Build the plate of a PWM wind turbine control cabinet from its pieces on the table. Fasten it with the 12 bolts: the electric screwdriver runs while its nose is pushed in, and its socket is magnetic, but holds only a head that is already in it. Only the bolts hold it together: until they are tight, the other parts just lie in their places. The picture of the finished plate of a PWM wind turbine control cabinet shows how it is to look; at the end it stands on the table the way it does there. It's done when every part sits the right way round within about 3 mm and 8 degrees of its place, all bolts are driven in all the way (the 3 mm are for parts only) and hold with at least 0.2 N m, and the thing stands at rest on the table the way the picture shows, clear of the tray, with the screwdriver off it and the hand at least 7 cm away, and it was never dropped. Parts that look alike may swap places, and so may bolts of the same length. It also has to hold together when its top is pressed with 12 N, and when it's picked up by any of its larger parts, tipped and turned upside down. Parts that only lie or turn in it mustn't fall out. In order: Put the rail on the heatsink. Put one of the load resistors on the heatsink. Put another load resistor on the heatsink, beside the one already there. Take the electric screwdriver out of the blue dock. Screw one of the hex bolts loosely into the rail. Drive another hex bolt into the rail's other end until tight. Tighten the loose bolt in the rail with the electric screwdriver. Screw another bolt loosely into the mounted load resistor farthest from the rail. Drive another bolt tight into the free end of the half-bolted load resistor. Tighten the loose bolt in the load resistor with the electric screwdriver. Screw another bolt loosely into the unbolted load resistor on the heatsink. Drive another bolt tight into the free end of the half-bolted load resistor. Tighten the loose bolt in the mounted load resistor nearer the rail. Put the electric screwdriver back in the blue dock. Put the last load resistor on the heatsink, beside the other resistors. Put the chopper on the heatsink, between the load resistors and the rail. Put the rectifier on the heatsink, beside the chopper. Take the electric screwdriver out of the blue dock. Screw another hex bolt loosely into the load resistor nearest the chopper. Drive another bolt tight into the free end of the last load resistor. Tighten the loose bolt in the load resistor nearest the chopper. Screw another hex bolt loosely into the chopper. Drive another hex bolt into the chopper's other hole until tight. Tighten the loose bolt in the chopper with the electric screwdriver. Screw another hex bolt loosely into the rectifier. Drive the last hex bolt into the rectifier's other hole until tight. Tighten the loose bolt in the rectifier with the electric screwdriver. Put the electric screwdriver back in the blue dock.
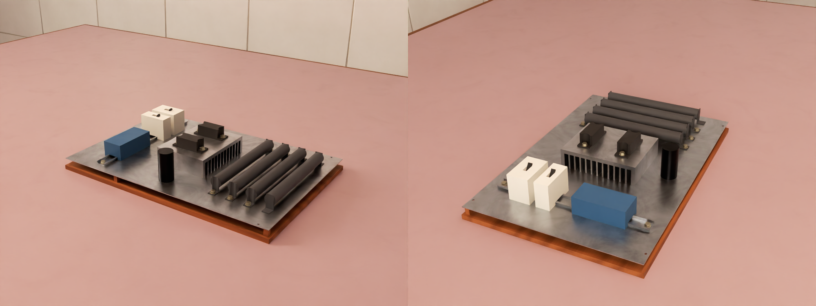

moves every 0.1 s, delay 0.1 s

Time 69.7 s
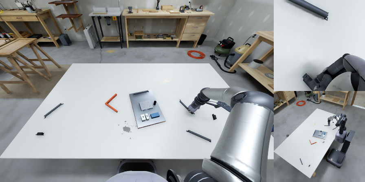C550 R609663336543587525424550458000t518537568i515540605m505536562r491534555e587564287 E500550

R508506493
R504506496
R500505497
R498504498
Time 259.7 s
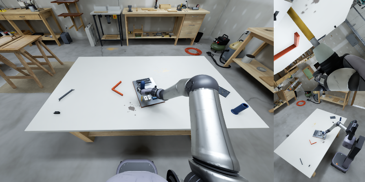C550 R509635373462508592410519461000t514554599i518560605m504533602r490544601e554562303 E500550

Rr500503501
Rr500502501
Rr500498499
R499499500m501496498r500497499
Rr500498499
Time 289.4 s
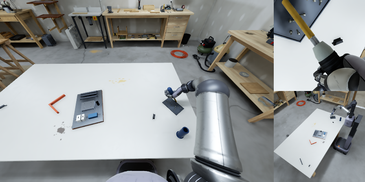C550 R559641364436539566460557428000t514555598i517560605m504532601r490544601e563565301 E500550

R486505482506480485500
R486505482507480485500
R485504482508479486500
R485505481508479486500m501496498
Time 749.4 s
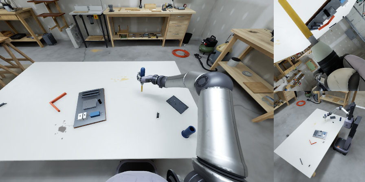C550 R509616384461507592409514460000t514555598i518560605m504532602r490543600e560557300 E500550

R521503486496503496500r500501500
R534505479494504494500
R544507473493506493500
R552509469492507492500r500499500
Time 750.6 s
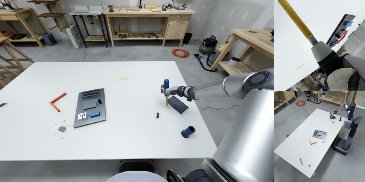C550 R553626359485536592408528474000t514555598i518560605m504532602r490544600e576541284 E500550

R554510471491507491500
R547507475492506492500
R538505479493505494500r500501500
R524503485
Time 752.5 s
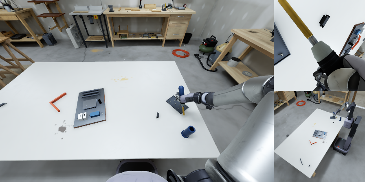C550 R575630348499548588409536479000t514555598i517560605m504532602r490542599e578537278 E500550

Ri499492498r500501501
hold
hold
Rr500501500
hold
hold
Ri500493499r500498499
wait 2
Rr500500501
Rr500501501
Rr500502501
Rr500502501
Rr500501500
Rr500499500
R499498499500500500500
Rr500498499
R499498501502500502500r500501500
R500499505505500503500
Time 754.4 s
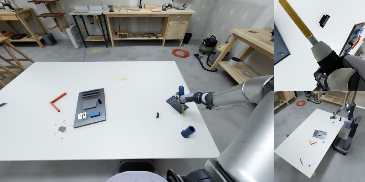C550 R575630348499548588409536479000t514555598i517561604m504532602r490543600e578537278 E500550

R502499510509500506500r500501500
R504499515512500509500r500498499
R506498520515500511500
R507498522518500513500
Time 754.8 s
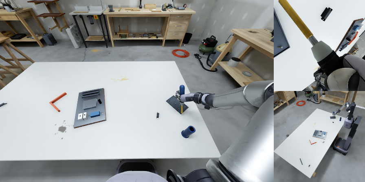C550 R576630352495539592407531482000t514555598i517561604m504532602r489544600e583541278 E500550

R507498523519500513500
R507498522519500513500r500501501
R506498519517501511500
R505498515514501509500
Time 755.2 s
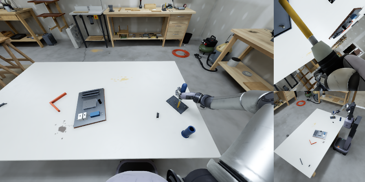C550 R578629359491518598403521487000t514555598i517561604m504532602r489543600e590552278 E500550

R504498510509501506500r500501500
R502498506505500504500
hold
R499498500501500501500t500512493r501498499
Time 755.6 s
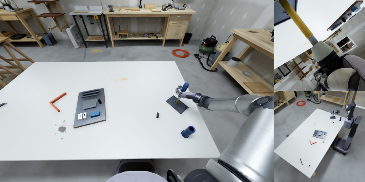C550 R579629363491507599402515490000t514555598i517561604m504532602r489544601e592560279 E500550

hold
hold
Rt501513492
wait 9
R499499499
R499500499
R500501500
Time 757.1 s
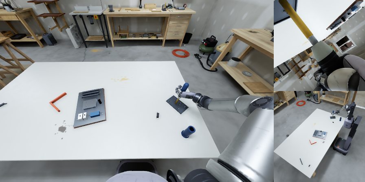C550 R579629363491507599402515490000t514555598i517561605m504532602r490543600e593561279 E500550

R500502500
R500502500
R499501499
R499501499
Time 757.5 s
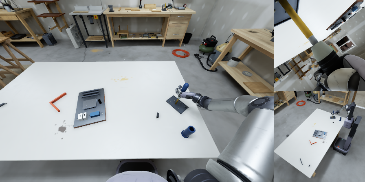C550 R579630363491507599402515490000t514555598i517561605m504532602r490543600e593562280 E500550

Ri500492499
R498500500
R496500502
R493500507
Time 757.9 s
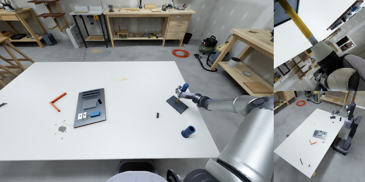C550 R579630363491507599402515490000t514555598i517560605m504532602r490543600e593562280 E500550

R489499511
R486499514
R485499515
R485499516
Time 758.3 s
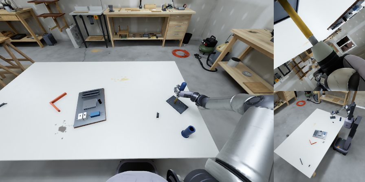C550 R577630366491507599402515490000t514555598i517560605m504532602r490543600e591562282 E500550

R485499516
R487499516r499500500
R490499515
R495499514r500501501
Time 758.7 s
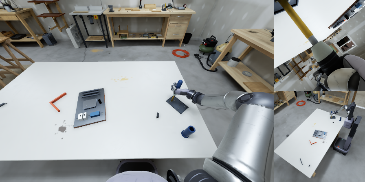C550 R572630371491507599402515490000t514555598i517560605m504532602r490543600e588563285 E500550

R499499513
R502499510r500502501
R504499508r500501500
R505499506
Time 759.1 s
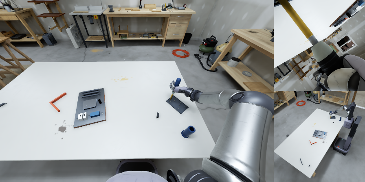C550 R572630376491507599402515490000t514555598i517560605m504532602r490544601e586565288 E500550

R506499505r500498499
R505499505
R505499505
R505499505
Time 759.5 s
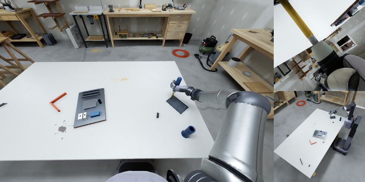C550 R574630378491507599402515490000t514555598i517560605m504532602r490544600e585567289 E500550

R506499504r500501500
R505499504
R505499504
R505499504r500499500
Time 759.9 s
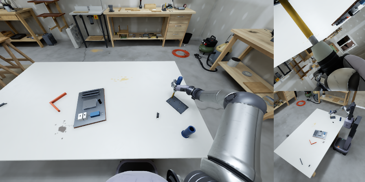C550 R576630379491507599402515490000t514555598i517560605m504532602r490544600e585568289 E500550

R505499504
R505499504
R505499504
R505498505r500501500
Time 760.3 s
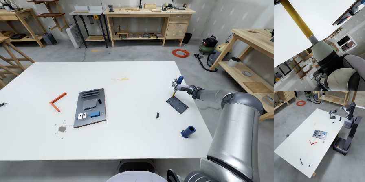C550 R578630381491507599402515490000t514555598i517560605m504532602r490543600e584570290 E500550

R505498505
R504498504
R503498503r500499500
hold
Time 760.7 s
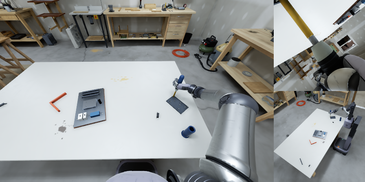C550 R579630382491507599402515490000t514555598i517560605m504532602r490544600e583572291 E500550

hold
hold
hold
hold
hold
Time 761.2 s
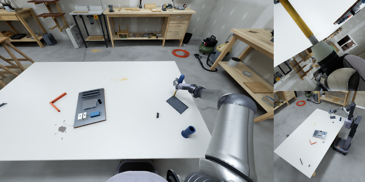C550 R580630383491507599402515490000t514555598i517560605m504532602r490544600e583572291 E500550

hold
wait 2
R499498499
R498497498
R498494497501500500500
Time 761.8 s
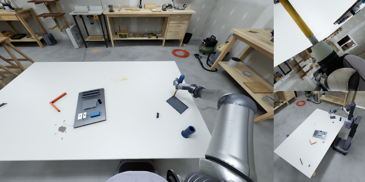C550 R580630383491507599402515490000t514555598i517560605m504532602r490544600e583572291 E500550

R497492497
R497490496
R497490496r500501500
R498493496499499499500
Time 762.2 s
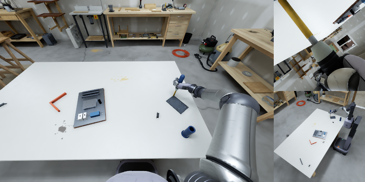C550 R579628382491506599402515490000t514555598i517560605m504532602r490544600e584571290 E500550

R498496496
R496499494499496496500r500498500
R494501492500493494500
R491502488500489490500e499496500
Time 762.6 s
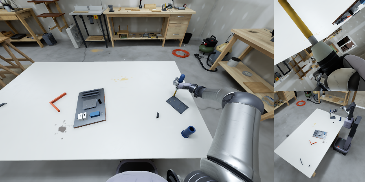C550 R579627381490507599402516489000t514555598i517560605m504532602r490544600e584569290 E500550

R489504484499486486500r500502501
R487505482499483484500r500504501
R486505481499482483500r500503501
R485505481499481482500r500499499
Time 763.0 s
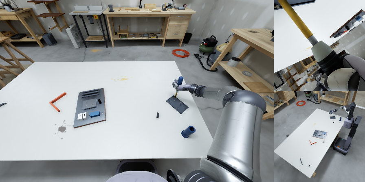C550 R576629377477509597407529475000t514555598i517560605m504532602r489545601e583566290 E500550

R485505481499481482500i500493499r501495498
R485505482499480482500
R486506482499480482500r500498499
R486506482499481482500r500501500
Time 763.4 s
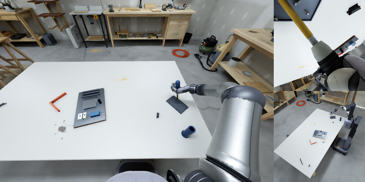C550 R571631371460516590422545457000t514555598i518560605m504532602r490543600e580563292 E500550

R486505481500481482500r499502501
R485505481501481483500
R485505481502481483500r500499500
R485506481504481483500r500499500
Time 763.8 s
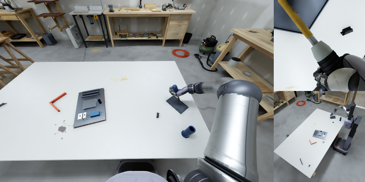C550 R566634365446525580443559443000t514555598i518560605m504532602r489544601e575558293 E500550

R485506482506481484500e489486501
R485506482508481484500r500501500
R485506481509481485500r500502500
R485505481510480485500r500501500
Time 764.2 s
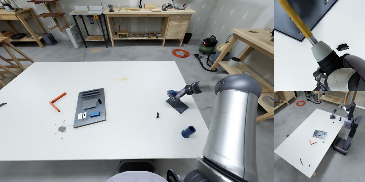C550 R561636360435531569467570437000t514555598i518560605m504532602r489544601e571554294 E500550

R485505481510480485500r500498499
R485505482510480485500
R485506482510481485500
R485507482509482486500
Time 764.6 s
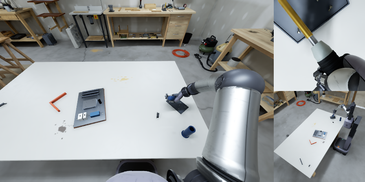C550 R556639354426535558492581442000t514555598i518560605m504532602r489544600e568549293 E500550

R486509483509483487500
R489514487508485489500r500501500
R492518491507487491500
R495523495506489493500
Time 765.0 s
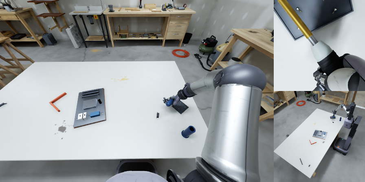C550 R552642349421540547515586451000t514555598i518560605m504532602r489543600e564546293 E500550

R497526497505491494500r501499500
R498524499504493496500
R500520499504495497500
R500512499
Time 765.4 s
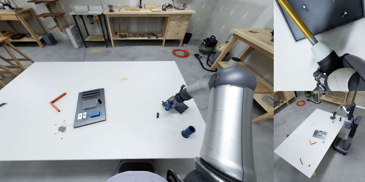C550 R551650347419542541525588459000t514555598i518560605m504532602r490544600e564550295 E500550

hold
hold
R499500499500500499500
Ri500492498
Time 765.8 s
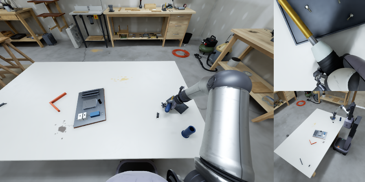C550 R551653347419542540527588462000t514555598i518560605m504532602r490543600e565552296 E500550

Rt502512492
R499498499500500499500
Rt501512493
Rt501511494i499493499
R500498499500500499500
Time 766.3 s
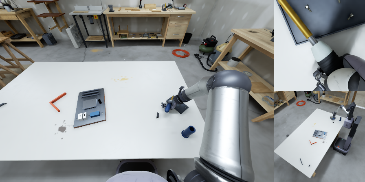C550 R551654347419543540527588462000t514556598i518560604m504532602r490543600e565552296 E500550

Rt501513492
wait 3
R499499499
hold
hold
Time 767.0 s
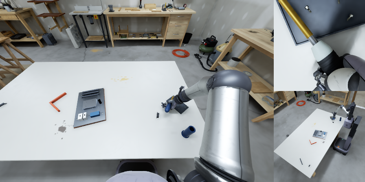C550 R551654347419543540528588462000t514555598i517561605m504532602r490543600e565552296 E500550

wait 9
Rm500496498
hold
hold
hold
hold
Rr499500500
R499499500
R499500500
R499501501r500501501
R499502502
R499502502500501499500r500501501
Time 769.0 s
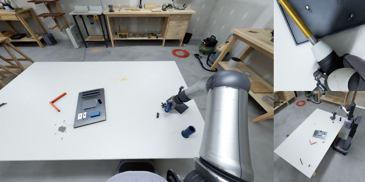C550 R551654348419543540528588462000t514555598i517561605m504532602r489544600e565553296 E500550

R499501502r500501500
Rt501512493
hold
Rr500498499
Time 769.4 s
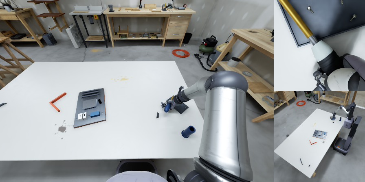C550 R551655349420543541528588462000t514555599i517560605m504532602r489545601e564554297 E500550

Rt501513492
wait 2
R499498499499499500500
R500498500
R501498501m501496497
